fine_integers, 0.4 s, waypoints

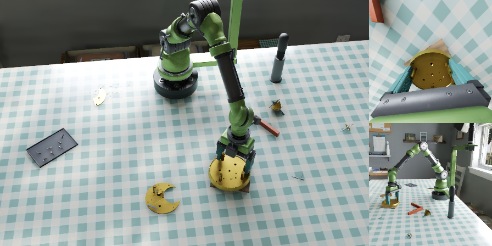R 418 148 800, 2 -2 -100, 62 78 0, 90. Camera 1229 -98 1974, -64 7 -76, 11 99 0
41753,14753,79956,10293,29426,-138,8991

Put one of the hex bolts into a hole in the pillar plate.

41806,14737,80098,10262,29489,-93,9400
